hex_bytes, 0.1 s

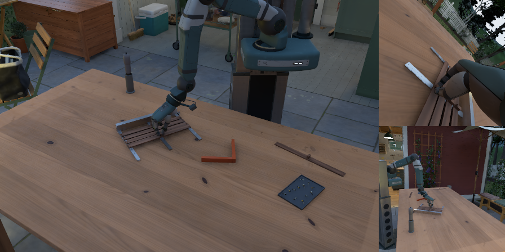R -132 850 1230, -9 99 5, -87 -6 -49, 0, tips 15 38 124, 16 56 126, 7 45 63. Base. Camera 880, -1 55 83, 100 1 0

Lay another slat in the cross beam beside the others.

7FD8037EA800800800FFF800800800800800800800800800800800800
